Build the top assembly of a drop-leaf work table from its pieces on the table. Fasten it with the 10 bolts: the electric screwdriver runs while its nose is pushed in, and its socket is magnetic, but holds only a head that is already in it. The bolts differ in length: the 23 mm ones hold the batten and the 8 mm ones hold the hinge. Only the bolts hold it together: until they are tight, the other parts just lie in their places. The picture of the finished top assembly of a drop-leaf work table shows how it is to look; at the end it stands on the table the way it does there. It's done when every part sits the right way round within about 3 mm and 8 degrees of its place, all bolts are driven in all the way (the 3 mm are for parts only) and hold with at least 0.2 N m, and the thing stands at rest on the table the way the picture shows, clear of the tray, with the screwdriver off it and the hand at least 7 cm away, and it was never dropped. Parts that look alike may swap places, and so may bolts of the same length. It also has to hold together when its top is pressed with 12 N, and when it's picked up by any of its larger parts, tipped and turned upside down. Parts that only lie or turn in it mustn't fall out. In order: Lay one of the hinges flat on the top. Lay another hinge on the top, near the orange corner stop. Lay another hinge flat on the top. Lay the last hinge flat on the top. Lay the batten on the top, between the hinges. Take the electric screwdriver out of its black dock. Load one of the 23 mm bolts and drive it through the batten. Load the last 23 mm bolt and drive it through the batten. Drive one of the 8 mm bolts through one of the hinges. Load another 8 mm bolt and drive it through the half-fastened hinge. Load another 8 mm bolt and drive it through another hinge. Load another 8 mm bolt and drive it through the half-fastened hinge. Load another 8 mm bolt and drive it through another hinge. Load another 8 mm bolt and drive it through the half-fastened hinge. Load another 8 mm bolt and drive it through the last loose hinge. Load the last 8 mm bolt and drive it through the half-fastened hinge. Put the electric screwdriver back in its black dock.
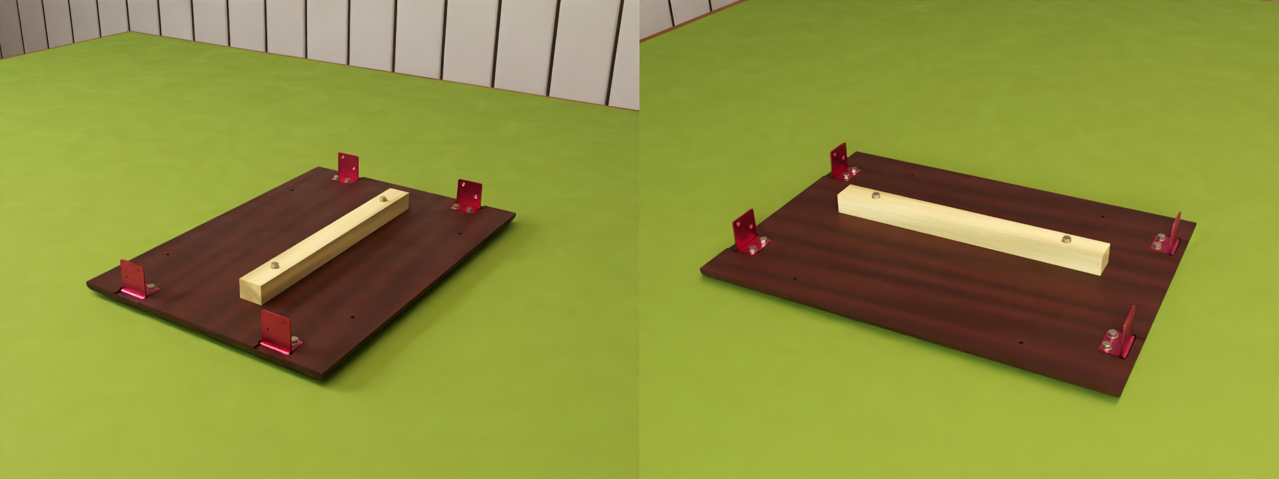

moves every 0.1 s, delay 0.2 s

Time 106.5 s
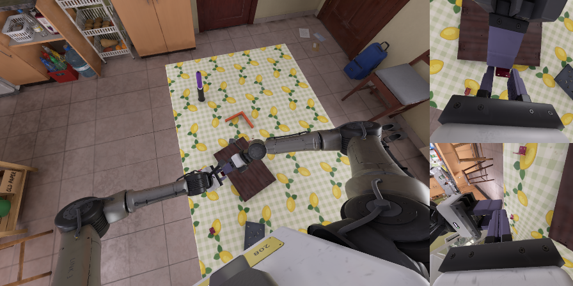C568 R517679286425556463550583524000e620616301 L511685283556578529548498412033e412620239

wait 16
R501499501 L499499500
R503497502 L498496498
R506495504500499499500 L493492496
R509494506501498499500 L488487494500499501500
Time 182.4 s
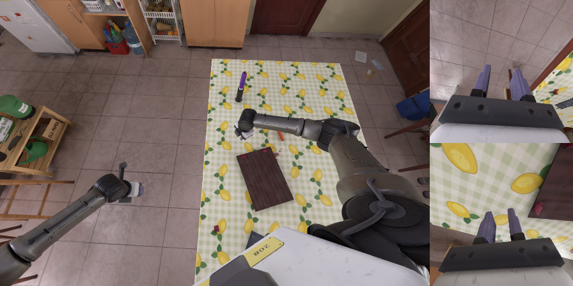C569 R534693333501600504553503415026e604618301 L410681257502600497600498509040e374593199

B507495566
B506494569
B507494572
B508493575
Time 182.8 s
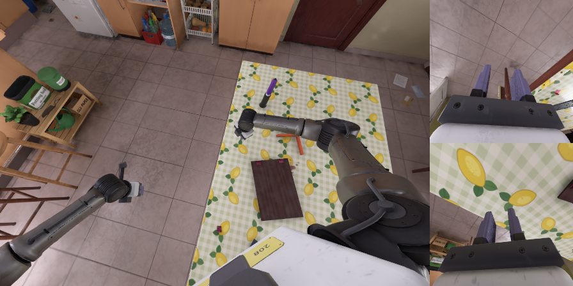C569 R534697335501600504554503416026e605622303 L411685258502600497599498510040e376597199

B507491577
B507491578
B507490580
B506489582
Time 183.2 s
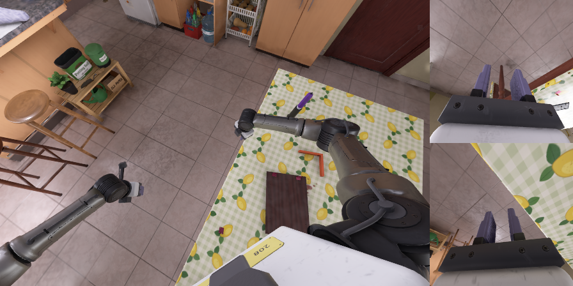C569 R536697337501600504554503416026e607623304 L413685259502600497599498511040e378597201

B506488583
B506487584
B505487585
B504486585
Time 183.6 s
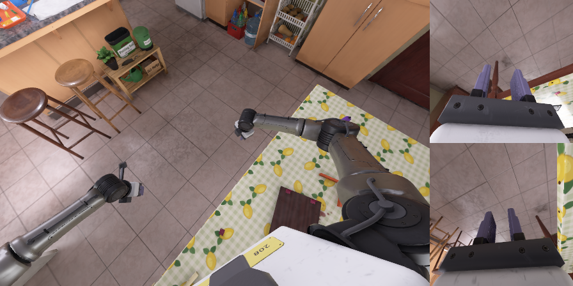C569 R531699338501600504554503416026e602624305 L408687260502600497599498510040e373599203

B503486585
B502486586
B501486586
B501486585
